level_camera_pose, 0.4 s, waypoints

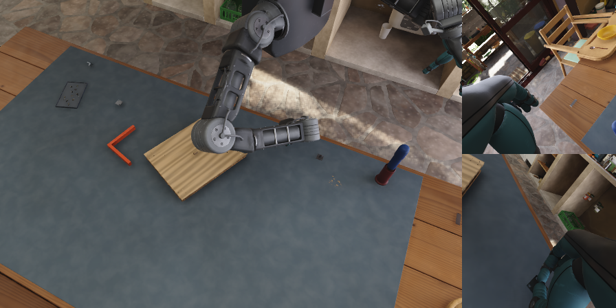R 206 1134 796, 0 100 0, -31 0 95, 0, tips 18 39 105, 19 56 107, 6 45 64, -10 43 57. L 625 756 744, 0 100 0, -70 0 71, 96, tips 15 12 123, 21 -106 124, 4 -106 125, -13 -107 122. Base. Camera 1172, 0 84 54, 100 0 0
R551783449500600500469500595000t500500500i500500500m500500500r500500500 L656689436500600500430500571096t500500500i500500500m500500500r500500500 B500500500

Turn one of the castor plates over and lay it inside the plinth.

R524779429486597520492479597000t501503499i501496498
